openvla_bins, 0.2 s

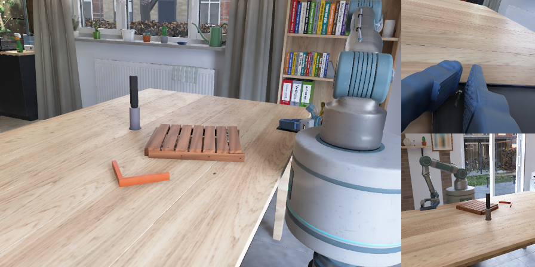R 337 -42 1374, -72 -6 69, 69 -16 70, 9. Base. Camera 405, 3 -95 -32

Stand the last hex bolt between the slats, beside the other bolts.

128 128 128 128 128 128 34 128 128 128
